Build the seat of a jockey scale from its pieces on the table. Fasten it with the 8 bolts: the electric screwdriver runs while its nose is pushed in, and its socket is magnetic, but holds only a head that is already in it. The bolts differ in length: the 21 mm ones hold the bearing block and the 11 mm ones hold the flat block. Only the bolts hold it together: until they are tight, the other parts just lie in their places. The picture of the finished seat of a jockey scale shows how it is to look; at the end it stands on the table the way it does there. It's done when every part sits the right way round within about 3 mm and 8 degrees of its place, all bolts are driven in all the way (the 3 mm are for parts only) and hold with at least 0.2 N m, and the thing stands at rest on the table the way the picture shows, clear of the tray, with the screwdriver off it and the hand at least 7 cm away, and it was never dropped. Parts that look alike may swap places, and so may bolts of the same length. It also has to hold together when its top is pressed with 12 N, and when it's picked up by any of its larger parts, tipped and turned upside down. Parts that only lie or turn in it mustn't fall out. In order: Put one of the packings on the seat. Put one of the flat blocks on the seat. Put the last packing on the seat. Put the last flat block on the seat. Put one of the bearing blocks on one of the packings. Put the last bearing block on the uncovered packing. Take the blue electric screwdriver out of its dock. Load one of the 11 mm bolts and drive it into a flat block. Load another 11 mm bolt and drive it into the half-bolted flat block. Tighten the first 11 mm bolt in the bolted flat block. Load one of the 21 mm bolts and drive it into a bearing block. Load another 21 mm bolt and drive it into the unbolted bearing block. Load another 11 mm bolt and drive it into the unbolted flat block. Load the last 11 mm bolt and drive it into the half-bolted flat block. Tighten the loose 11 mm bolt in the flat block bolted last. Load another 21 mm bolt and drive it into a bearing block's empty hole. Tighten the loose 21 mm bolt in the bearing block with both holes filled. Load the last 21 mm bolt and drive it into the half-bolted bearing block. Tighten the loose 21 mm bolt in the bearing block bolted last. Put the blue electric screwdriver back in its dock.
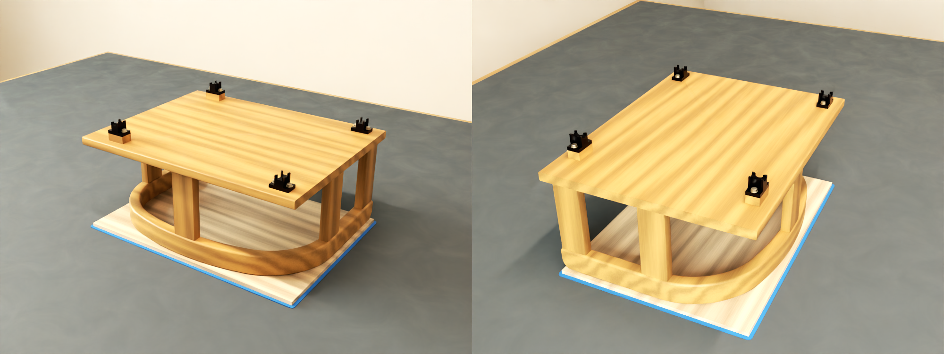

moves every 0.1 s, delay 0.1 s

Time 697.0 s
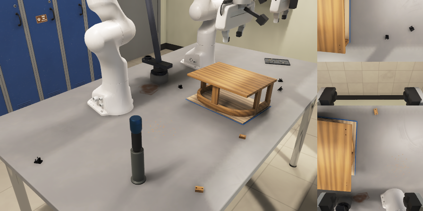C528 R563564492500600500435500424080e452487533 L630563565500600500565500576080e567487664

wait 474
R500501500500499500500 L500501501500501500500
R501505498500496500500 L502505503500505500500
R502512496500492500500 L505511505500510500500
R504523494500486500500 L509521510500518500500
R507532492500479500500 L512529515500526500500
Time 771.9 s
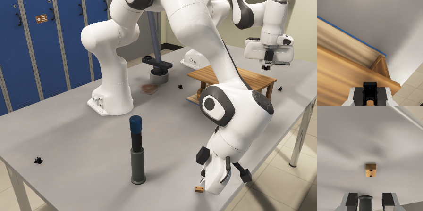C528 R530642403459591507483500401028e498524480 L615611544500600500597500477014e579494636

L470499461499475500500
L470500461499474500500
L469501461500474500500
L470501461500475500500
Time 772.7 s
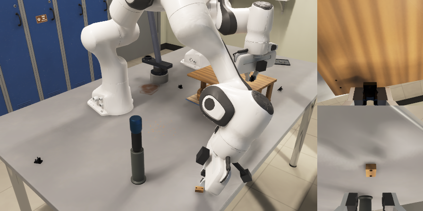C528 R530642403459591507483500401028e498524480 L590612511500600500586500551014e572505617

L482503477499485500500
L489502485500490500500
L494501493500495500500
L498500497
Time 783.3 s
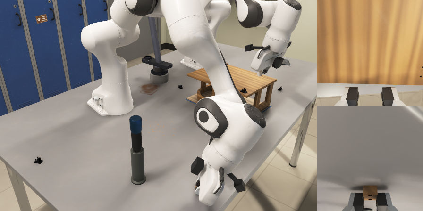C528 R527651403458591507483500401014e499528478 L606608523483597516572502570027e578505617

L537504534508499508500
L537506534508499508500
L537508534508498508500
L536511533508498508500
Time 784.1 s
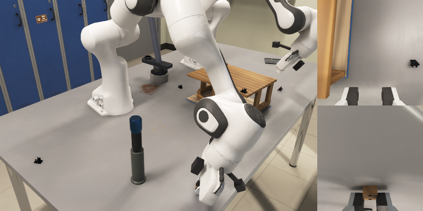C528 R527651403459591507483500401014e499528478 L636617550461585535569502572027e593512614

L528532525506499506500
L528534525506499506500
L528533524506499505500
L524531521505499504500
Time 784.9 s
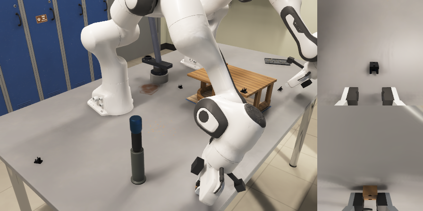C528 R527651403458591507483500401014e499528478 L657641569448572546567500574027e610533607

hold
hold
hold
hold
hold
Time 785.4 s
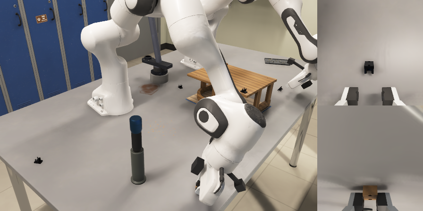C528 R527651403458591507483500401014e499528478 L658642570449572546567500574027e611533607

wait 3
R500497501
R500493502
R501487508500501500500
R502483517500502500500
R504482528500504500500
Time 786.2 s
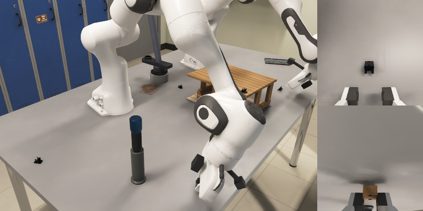C528 R527648404458591507483500401014e498526479 L658642570449572546567500574027e611533607

R504483538500505500500
R505485546500506499500
R506486549500507499500
R505487551501507500500
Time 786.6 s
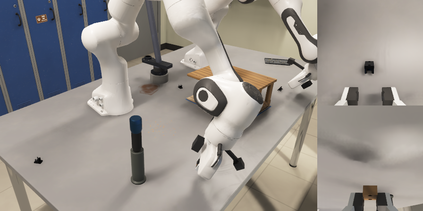C528 R529641419460591509476499403014e496515487 L658642570449572546567500574027e611533607

R505486551501506500500
R505486551501506500500
R506486550501507500500
R506487550501507500500
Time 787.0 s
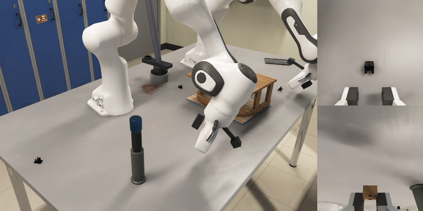C528 R531635440462592512467499406014e491506497 L658642570449572546567500574027e611533607

R507486550501507500500
R506486550501507500500
R506486550501507500500
R507486551501506500500
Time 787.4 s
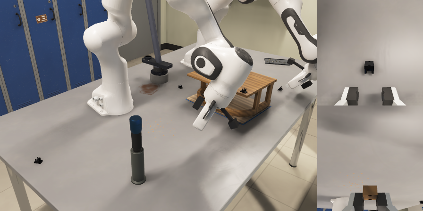C528 R534629461464592516457499410014e486499506 L658642570449572546567500574027e611533607

R506486550501506500500
R506486550501506500500
R506487550501507500500
R506487550501507500500
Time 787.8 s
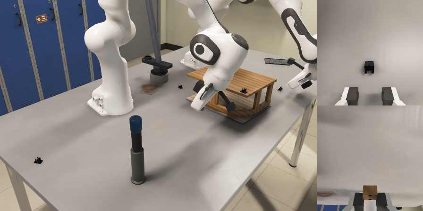C528 R537624482466592520449500414014e479494515 L658642570449572546567500574027e611533607

R505487550501507500500
R505487550501506500500
R505487551501506501500
R506487551501506501500
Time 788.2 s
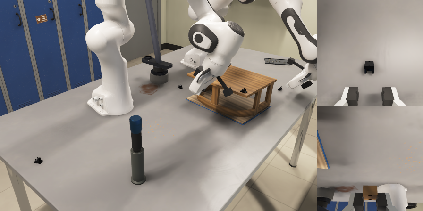C528 R539618503468592523441500419014e472490522 L658642570449572546567500574027e611533607

R506486551501507500500
R506486551501507500500
R506487551502506501500
R505490547502506501500
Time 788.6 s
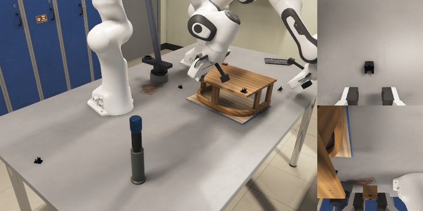C528 R541613524470592527433500426014e466489529 L658642570449572546567500574027e611533607

R505492540501505500500
R504495529501504500500
R503498519
R502500509
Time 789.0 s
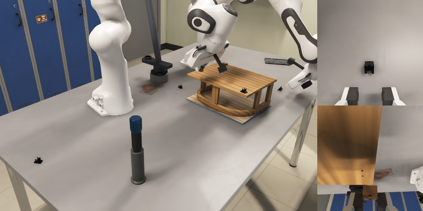C528 R543610541471591529428500431014e464488532 L658642570449572546567500574027e611533607

hold
hold
R500499500500501500500
hold
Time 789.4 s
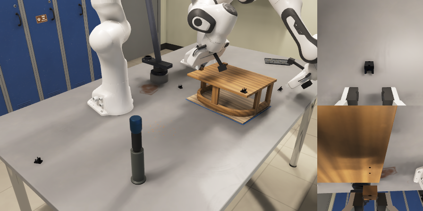C528 R543610544471591530427500431014e464488532 L658642570449572546567500574027e611533607

hold
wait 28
R500501500
R500503501
R498506502
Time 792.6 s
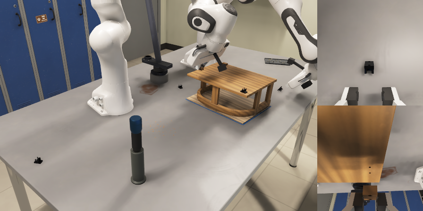C528 R543610543472591531427500432014e464488532 L658642570449572546567500574027e611533607

R497510504
R496513504
R496512504
R497510503
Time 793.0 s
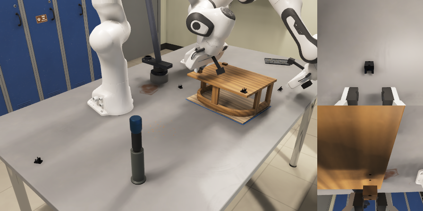C528 R542614545471591531427500432014e466489532 L658642570449572546567500574027e611533607

R498506502
R499504500
R500503500
R500503500
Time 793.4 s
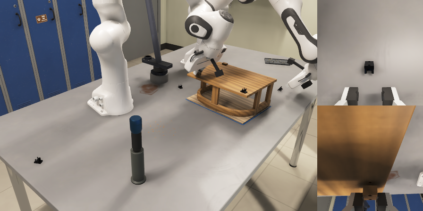C528 R541617546472591531427500432014e468489532 L658642570449572546567500574027e611533607

R500503500
hold
R500502500
hold
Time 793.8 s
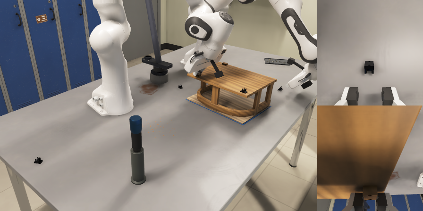C528 R541618546472591531427500432014e469489532 L658642570449572546567500574027e611533607

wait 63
R500501500500500500514
R500501500500500500510
hold
hold
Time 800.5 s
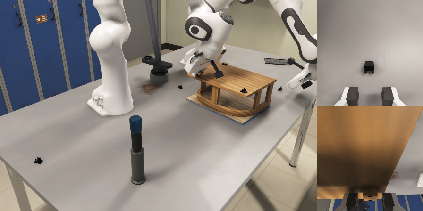C528 R541618546471591531427500432026e469489532 L658642570449572546567500574027e611533607

R500500500
hold
L499501501
R500498500 L497505502
R501495499 L494509504
R502492498 L491513506
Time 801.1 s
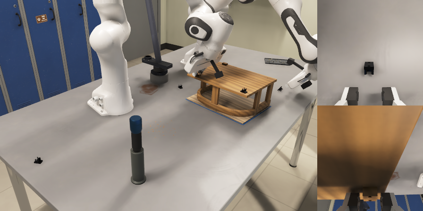C528 R541618546472591531427500432024e469489532 L658643570449572546567500574027e611533607

R501489497 L491514507
R500485495 L492513506
R495483490500499500500 L494510505
R487484484 L495506503
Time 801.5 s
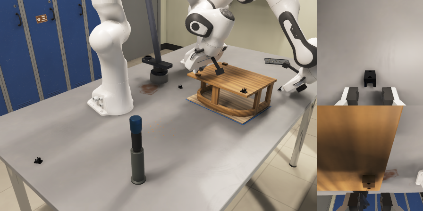C528 R542613544472591531427500432024e465488532 L654648573449572546567500574027e610533606

R481487476500498500500 L497503502
R478490468500497500500
R478493460500496500500 L500500500500500500473
R481495456499496500500
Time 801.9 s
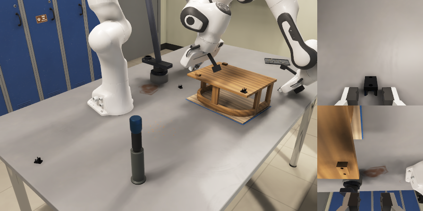C528 R535607535471591530429501430024e455487533 L653650574449572546567500574027e610533606

R484495453499495500500
R485495452499495500500
R484496451499495500500
R482496452499495501500
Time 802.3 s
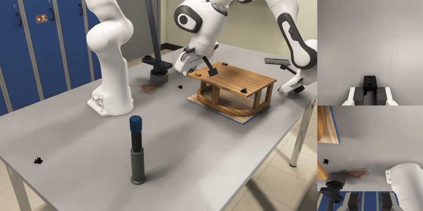C528 R527605516470591528434501425024e450487532 L653650574449572546567500574014e610533606

R480495453499495501500
R478495454499495500500
R475495455499495500504
R473495457499496501500
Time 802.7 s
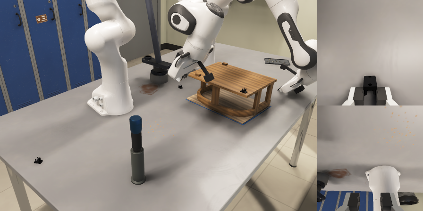C528 R519603496469592525439501420024e448487531 L653650574449572546567500574014e610533606

R471494459499496501500
R470495460499495500500
R468495461499495500500e491501497
R466495462499495501500
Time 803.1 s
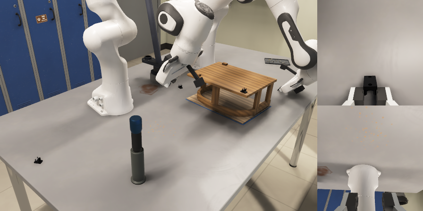C528 R507601479467592523445501417028e445487531 L653650574449572546567500574014e610533606

R464495463499495501500
R463495466499495501500
R462496468499495500500
R461497470499495500500
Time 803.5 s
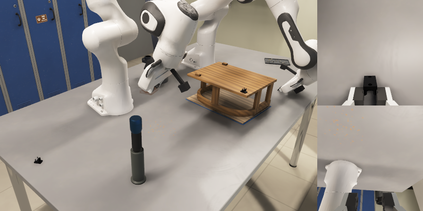C528 R492599464465592520451500413028e442488530 L653650574449572546567500574014e610533606

R460501472499495501500
R459507475499495501500
R458514478500496501500
R458519480500496501500
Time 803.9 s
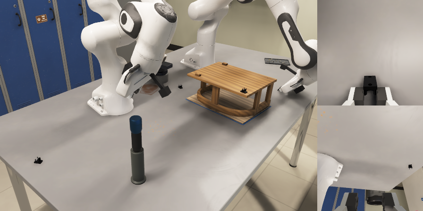C528 R475599452464592517457500410028e440488531 L653650574449572546567500574014e610533606

R459523481499496501500
R459525483499495501500
R458525485499495501500
R458526487499496500500
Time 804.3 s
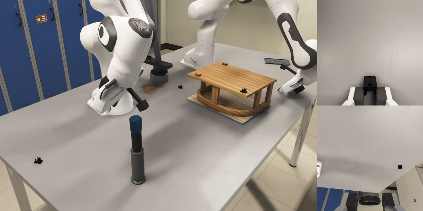C528 R458608445462591516463500407028e443488526 L653650574449572546567500574014e610533606

R458526489499496500500
R457526491499495501500
R456526493499495501500
R455526495500496501500
